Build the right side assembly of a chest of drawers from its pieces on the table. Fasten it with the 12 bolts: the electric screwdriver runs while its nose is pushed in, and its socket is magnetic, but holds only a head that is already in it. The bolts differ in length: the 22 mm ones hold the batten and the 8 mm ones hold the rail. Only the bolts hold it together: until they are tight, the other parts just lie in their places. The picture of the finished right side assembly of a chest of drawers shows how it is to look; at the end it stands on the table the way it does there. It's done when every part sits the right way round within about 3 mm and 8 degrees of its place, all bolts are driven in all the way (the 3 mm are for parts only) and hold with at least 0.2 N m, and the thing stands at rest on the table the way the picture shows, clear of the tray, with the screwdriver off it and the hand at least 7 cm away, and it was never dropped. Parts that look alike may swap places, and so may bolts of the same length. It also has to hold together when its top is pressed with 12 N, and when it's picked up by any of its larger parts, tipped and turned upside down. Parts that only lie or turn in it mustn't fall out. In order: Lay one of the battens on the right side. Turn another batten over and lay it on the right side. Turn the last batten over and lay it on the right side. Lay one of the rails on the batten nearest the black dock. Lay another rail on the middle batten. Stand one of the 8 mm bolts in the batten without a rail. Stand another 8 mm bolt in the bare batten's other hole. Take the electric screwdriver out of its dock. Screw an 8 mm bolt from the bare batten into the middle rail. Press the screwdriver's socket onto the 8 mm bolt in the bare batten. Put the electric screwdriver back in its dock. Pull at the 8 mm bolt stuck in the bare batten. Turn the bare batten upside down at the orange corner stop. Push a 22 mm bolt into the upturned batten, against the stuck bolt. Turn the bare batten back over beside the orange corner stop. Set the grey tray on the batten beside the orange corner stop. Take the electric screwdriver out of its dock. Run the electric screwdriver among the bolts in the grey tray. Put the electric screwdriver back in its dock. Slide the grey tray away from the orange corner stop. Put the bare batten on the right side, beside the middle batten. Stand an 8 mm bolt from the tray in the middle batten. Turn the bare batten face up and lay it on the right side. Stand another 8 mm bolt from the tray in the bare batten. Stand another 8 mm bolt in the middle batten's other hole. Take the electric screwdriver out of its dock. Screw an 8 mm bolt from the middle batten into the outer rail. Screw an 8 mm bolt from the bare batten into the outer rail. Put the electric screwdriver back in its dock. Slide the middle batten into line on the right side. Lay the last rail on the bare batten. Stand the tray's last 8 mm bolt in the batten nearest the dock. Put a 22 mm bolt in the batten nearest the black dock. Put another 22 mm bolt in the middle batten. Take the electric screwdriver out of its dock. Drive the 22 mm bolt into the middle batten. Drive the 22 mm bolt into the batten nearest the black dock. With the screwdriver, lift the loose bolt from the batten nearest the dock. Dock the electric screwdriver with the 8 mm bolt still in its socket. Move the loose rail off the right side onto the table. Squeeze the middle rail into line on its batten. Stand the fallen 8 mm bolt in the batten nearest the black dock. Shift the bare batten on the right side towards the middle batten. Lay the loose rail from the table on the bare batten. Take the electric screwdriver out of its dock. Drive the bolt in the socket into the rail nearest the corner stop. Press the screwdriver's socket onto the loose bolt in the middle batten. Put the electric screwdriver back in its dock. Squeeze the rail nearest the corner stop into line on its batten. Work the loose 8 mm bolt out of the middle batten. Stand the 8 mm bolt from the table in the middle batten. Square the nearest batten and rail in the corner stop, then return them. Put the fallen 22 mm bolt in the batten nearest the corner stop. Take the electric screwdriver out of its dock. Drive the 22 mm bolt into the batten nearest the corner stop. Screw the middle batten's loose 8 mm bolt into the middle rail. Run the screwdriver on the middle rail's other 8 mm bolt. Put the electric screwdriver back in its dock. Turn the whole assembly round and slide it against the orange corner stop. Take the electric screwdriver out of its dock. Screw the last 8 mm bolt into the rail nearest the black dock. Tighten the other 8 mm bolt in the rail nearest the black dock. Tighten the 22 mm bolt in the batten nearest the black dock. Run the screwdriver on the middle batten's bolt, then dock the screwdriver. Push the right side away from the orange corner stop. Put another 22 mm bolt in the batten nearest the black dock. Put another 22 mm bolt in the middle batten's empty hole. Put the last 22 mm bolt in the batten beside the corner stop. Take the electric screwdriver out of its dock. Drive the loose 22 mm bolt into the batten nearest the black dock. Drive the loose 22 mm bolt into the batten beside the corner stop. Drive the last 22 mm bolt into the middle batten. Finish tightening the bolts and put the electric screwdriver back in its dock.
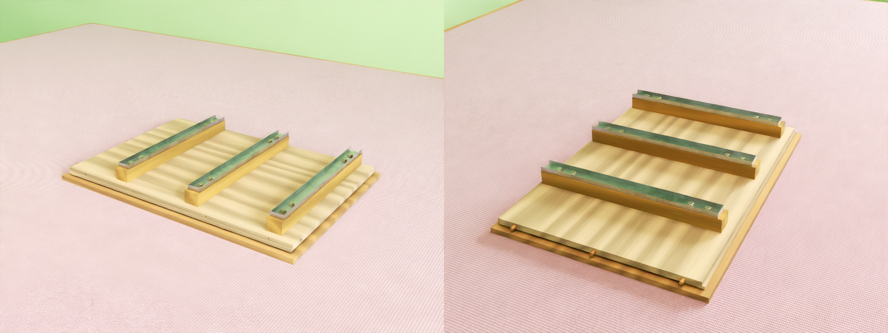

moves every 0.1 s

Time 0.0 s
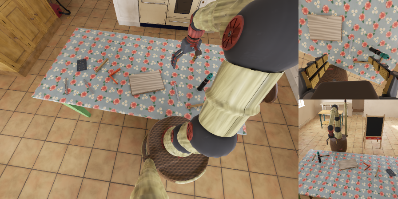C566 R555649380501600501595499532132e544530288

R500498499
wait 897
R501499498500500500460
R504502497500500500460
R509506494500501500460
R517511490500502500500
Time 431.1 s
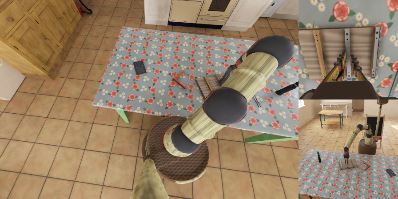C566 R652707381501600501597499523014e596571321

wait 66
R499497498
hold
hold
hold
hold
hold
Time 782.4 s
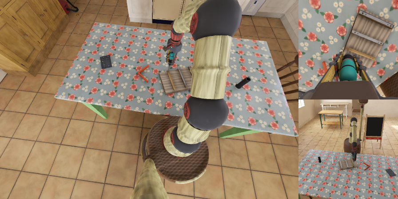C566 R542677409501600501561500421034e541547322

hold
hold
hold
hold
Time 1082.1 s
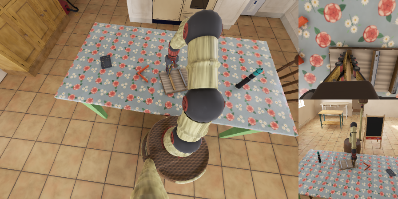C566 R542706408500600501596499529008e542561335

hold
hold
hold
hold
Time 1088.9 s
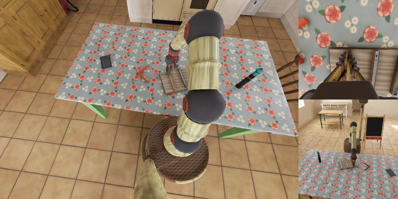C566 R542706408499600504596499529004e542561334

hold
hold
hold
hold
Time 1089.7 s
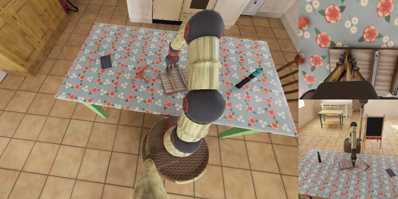C566 R542706408499600504596499529004e542561334

hold
hold
R500499499501500500500
hold
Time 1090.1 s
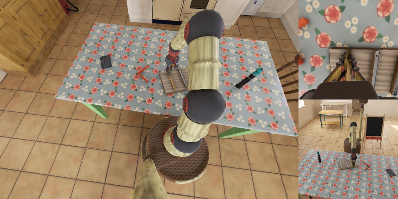C566 R542706408499600504596499529004e542561333

hold
R500498499
hold
hold
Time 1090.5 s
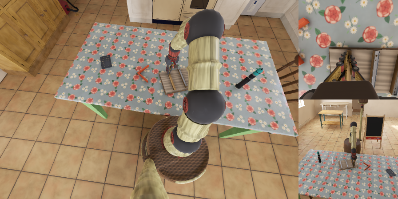C566 R542706408499600505596499528004e542560333

R500500499500500500506
hold
hold
hold
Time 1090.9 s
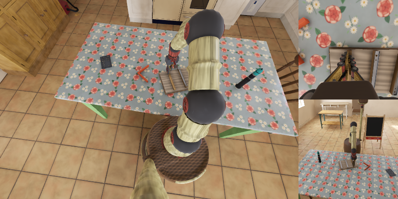C566 R542706408499600504596499529000e542560333

hold
R500499499500500500497
hold
hold
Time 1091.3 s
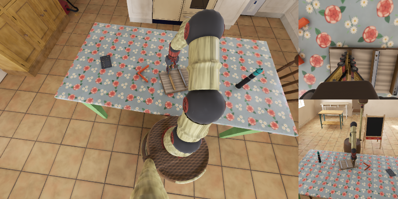C566 R542706408499600504596499529000e542560333

hold
hold
hold
hold
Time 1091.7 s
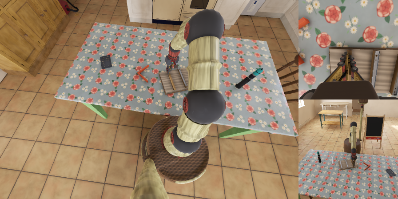C566 R542706408499600504596499529000e542560333

hold
hold
hold
hold
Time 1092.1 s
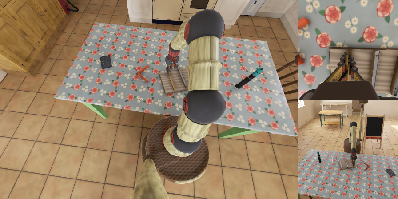C566 R542706408499600504596499529000e542560333

hold
hold
hold
hold
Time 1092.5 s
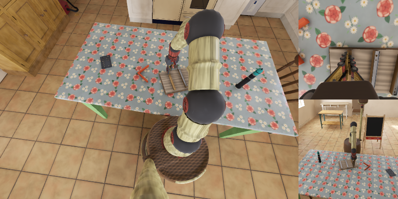C566 R542706408499600504596499529000e542560333

hold
hold
hold
hold
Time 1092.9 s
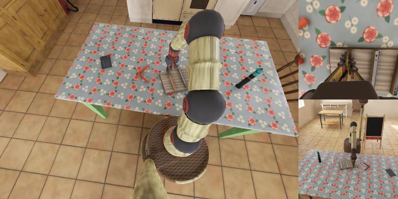C566 R542706408499600504596499529000e542560333

hold
hold
hold
hold
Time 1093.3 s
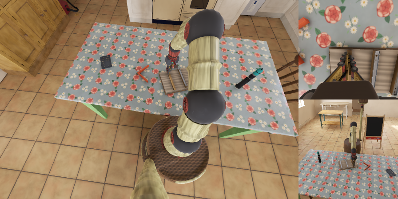C566 R542706408499600504596499529000e542560333

hold
hold
hold
hold
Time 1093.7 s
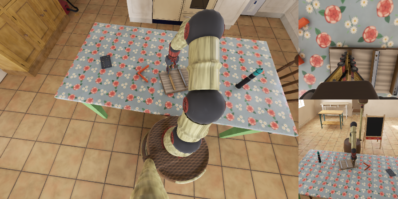C566 R542706408499600504596499529000e542560333

hold
hold
hold
hold
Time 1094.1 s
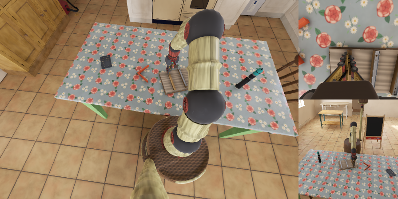C566 R542706408499600504596499529000e542560333

hold
hold
hold
hold
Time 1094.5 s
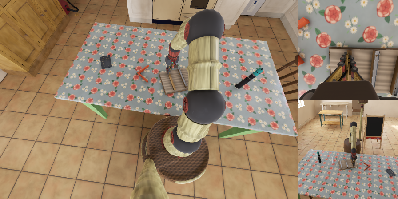C566 R542706408499600504596499529000e542560333

hold
hold
hold
hold
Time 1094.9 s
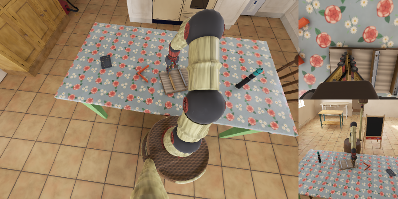C566 R542706408499600504596499529000e542560333

hold
hold
hold
hold
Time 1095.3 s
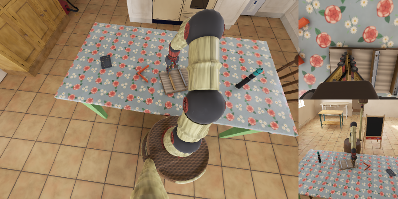C566 R542706408499600504596499529000e542560333

hold
hold
hold
hold
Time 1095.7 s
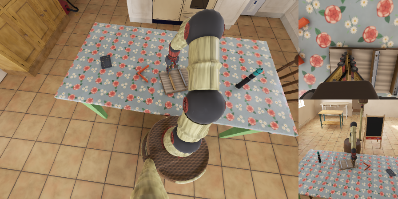C566 R542706408499600504596499529000e542560333

hold
hold
hold
hold
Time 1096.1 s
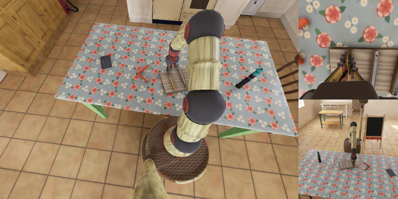C566 R542706408499600504596499529000e542560333

hold
hold
R500498499
R500497499
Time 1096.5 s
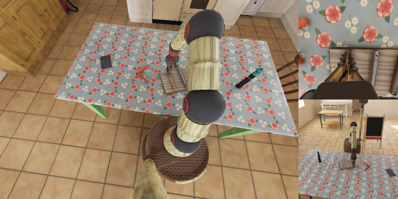C566 R542706408499600504596499529000e542560333

R500497499500500500506
hold
hold
hold
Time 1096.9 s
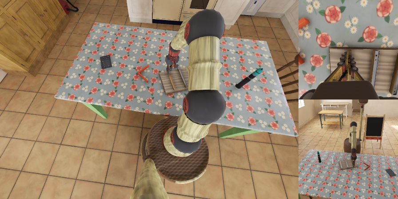C566 R542706408499600504596499529002e542560333

hold
hold
hold
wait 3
R500499499500500500528
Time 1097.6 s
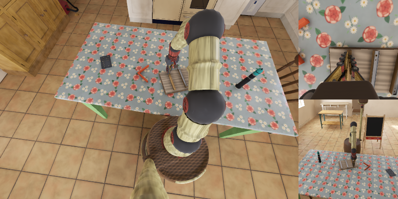C566 R542706408499600504596499529002e542560333

hold
R500498499
hold
hold
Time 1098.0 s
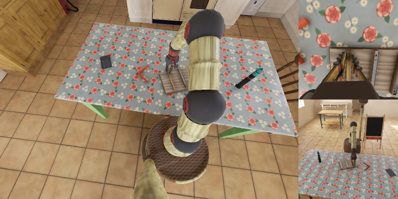C566 R542706408499600504596500529017e542560333

hold
hold
hold
hold
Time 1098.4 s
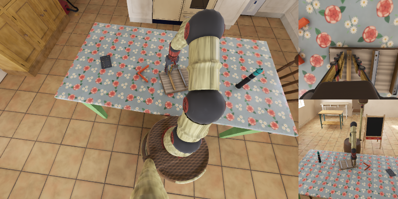C566 R542706408499600504596500529030e542560333

hold
R500496499
R500494498
R500492497
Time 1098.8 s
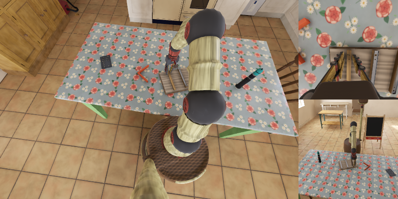C566 R542705408499600504596500529030e542560332

R501492493
R503493489500501500500
R504495483499502500500
R505496478
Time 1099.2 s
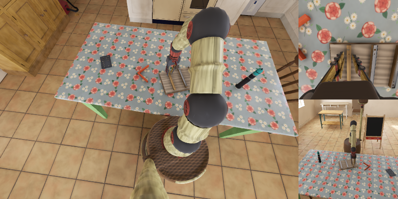C566 R544703403499600504596500527030e543557329

R506497475499502499500
R507498474499502499500
R506499477498502499500
R505499480
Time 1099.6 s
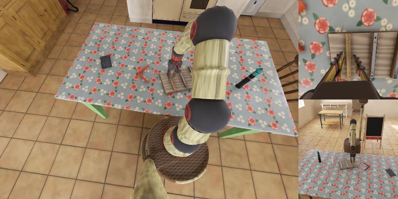C566 R547702393501600502597499524030e544554324

R503499486499501500500
R502499490499501500500
R501498495
hold
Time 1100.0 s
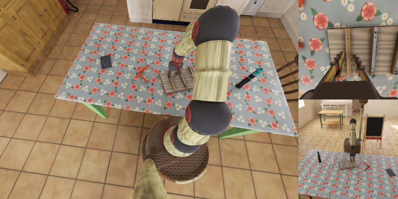C566 R547703390501600501597499523030e544552322

hold
hold
R500498499
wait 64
R500499499500500500505
R500500499
R500501499
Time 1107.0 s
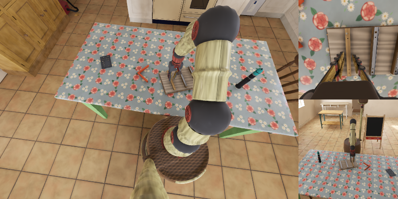C566 R547703390501600501597499523030e544553322

R500503500
R500505500500500500503
R500507500500500500494
R500507500
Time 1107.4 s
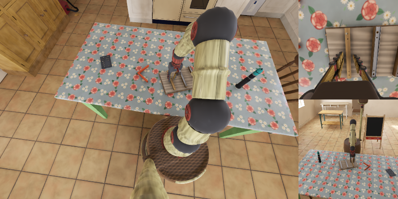C566 R547706390501600501597499523035e544554324

R500506499
R500504499501500500504
R500502499
R500501500
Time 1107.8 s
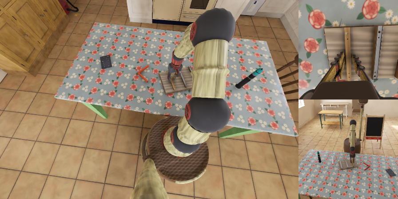C566 R547708390501600501597499523028e544555325

hold
hold
R500498499
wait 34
R500499499500500500471
hold
R500498499
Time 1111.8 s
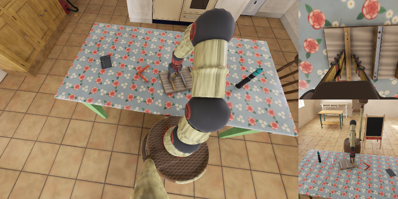C566 R548709390500600501597499523028e544556326

hold
hold
hold
hold
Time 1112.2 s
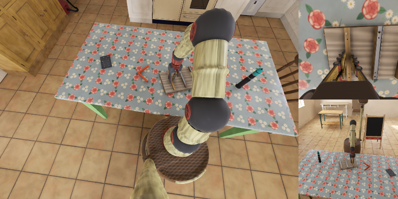C566 R548708390500600501597499523017e544556326

hold
hold
hold
hold
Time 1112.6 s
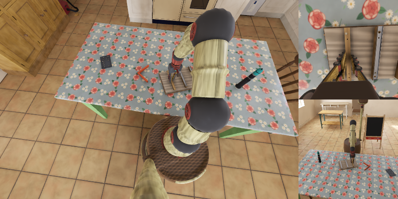C566 R548708390500600501597499523016e544556326

hold
hold
hold
hold
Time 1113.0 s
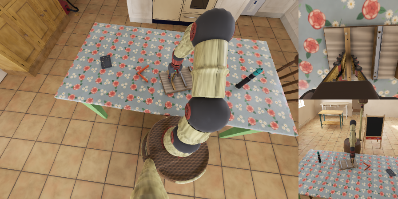C566 R548708390500600501597499523016e544556326

hold
hold
R500498499
R500496499
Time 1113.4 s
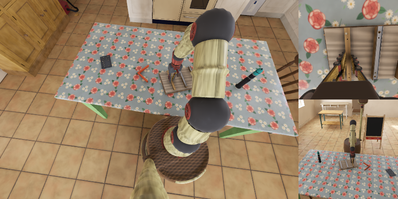C566 R548708390500600501597499523016e544556326

R500494499
R500489499
R500485499
R500480499
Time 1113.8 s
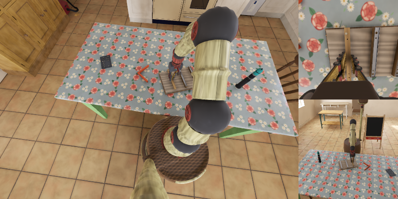C566 R548704390501600502597499523016e544554323

R500478498
R500477499
R499480499
R499485500
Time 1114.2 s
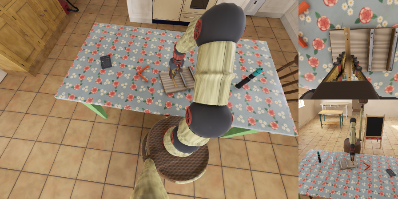C566 R547695390501600502597499523016e544549319

R499490499
R500495499
hold
hold
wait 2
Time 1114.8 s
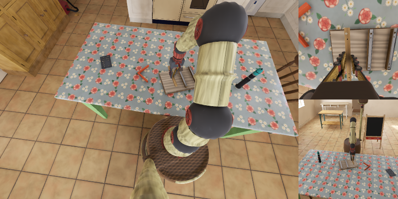C566 R547694390501600501597499523016e544548318

B501502500
B504508500
B510517500
B515528500
